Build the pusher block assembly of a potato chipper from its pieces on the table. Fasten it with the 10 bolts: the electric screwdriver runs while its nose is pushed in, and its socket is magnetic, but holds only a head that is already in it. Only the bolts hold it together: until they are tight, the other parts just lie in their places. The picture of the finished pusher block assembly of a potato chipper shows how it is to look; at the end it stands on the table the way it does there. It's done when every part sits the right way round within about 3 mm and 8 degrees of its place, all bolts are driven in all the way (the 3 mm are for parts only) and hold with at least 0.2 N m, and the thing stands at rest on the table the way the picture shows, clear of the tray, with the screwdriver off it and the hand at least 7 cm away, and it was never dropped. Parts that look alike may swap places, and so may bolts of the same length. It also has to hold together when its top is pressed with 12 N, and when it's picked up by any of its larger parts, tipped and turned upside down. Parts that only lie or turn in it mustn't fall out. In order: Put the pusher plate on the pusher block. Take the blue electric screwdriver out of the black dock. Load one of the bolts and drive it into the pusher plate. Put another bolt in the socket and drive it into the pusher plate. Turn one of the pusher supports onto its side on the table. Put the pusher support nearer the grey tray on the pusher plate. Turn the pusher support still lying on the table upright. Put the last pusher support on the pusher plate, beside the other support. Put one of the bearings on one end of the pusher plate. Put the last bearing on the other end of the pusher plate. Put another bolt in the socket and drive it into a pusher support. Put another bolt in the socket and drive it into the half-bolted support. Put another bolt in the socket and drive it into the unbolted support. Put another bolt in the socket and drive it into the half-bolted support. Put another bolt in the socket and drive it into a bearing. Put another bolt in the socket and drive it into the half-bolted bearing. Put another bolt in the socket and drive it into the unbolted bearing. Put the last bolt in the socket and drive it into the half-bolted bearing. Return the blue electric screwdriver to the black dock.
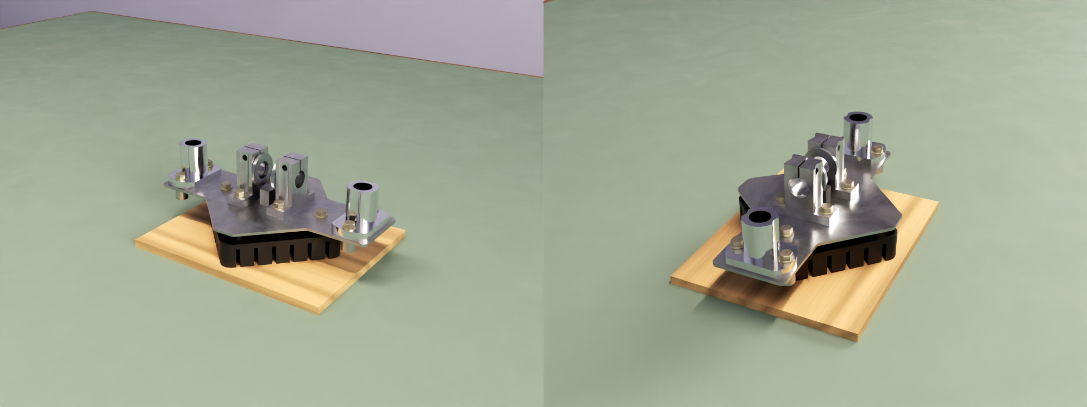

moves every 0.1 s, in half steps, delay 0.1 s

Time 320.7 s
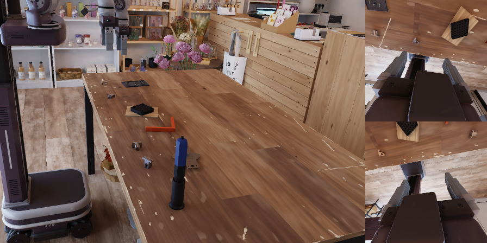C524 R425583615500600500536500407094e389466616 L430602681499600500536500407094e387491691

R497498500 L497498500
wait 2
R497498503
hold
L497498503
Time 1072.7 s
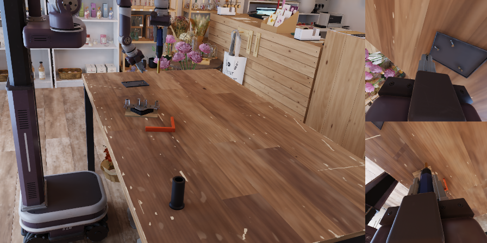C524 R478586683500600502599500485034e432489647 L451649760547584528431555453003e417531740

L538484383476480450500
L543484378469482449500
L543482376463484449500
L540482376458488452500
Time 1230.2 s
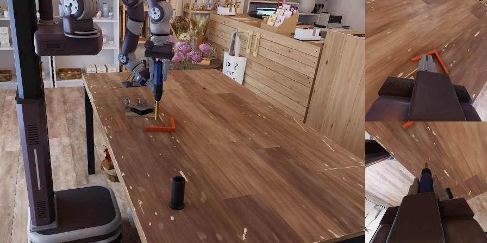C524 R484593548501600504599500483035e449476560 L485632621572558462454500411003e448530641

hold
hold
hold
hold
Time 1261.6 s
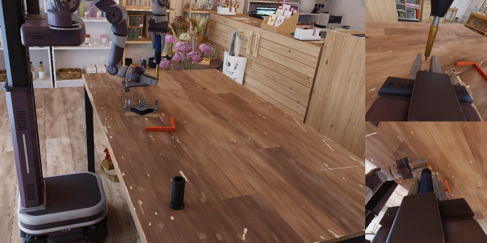C524 R476593678501600504599500484034e433490645 L476637678597520486485500401024e422556686

R497488492 L458516472506514517500
R500494475 L448528448508524531500
R503504455 L446534432514532540500
R507518436 L451540431514534540500
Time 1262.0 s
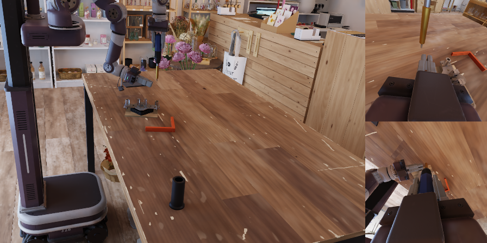C524 R477592675501600504599499484034e433488642 L467642670590537475473502404003e422551682

R507530428 L462540439510530535500
R507536425 L479540459508520525500
R504538431 L493536476504512513500
R500542446 L499532487501506507500
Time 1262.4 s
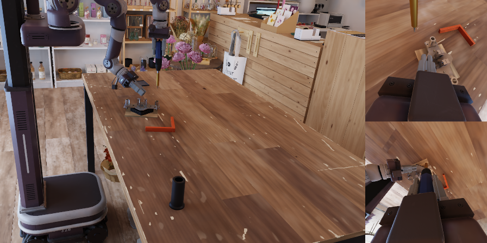C524 R479600660501600505599500484034e438490635 L461650660574557464456501410003e423550679

R499544467 L501526493
R496544484 L500520497
R496538496 L500514500
R496526499 L500510500
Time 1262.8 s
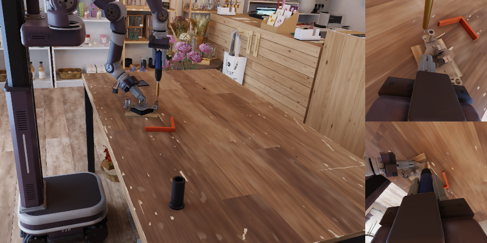C524 R479610653501600504599500484034e442496634 L462656658572558463454500411003e422554679

R496512499 L499506499
R497502500 L496506499500500500500
hold
L496508501
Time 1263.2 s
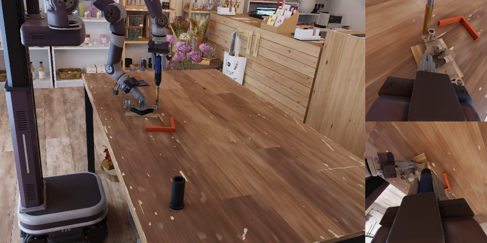C524 R479613653501600504599500484034e443498635 L462656658573557463454500411003e422555679

hold
hold
hold
hold
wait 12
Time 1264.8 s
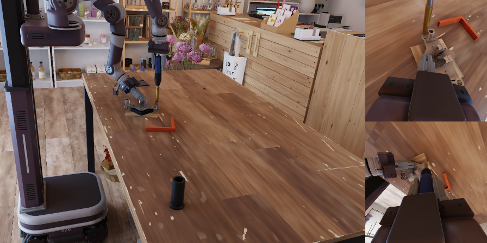C524 R479613653501600504599500484034e443498635 L462656658573557462454500411003e422555679

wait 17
R499498499
R499500496
R499500496
R499502496
R499506499
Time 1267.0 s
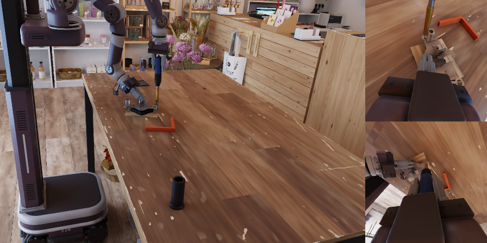C524 R479614652501600504599500484034e443498634 L462656658573557462454500411003e422555679

R499506501
R497504503
R497502500
R497502500
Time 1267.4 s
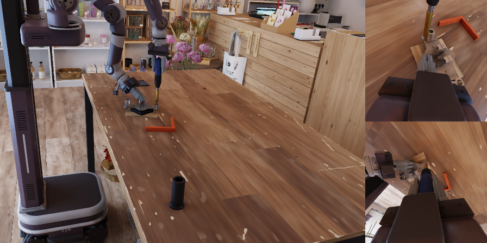C524 R479616652501600504599499484034e444500635 L462656658573557462454500411003e422555679

R499502499
R499502501
R499502501
R499502501
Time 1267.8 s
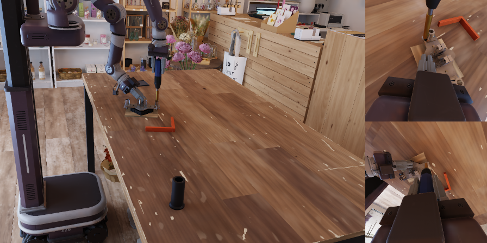C524 R479617652501600504599500484034e444501635 L462656658573557462454500411003e422555679

hold
R500502500
hold
R499502501
